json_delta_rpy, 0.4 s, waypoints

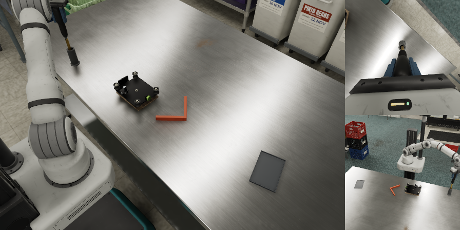R 430 592 252, -1 0 -100, -62 78 1, 34. Base. Camera -43 -594 923, 47 46 -75, 70 -72 -1

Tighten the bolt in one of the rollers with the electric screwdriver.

{"arm": {"position": {"x": 17.3, "y": -48.2, "z": 42.5}, "rotation": {"roll": -0.1, "pitch": 0.0, "yaw": -5.9}, "grip": 0.00}, "base": {"forward": 0.3, "left": 0.0, "turn_left": 0.0}}
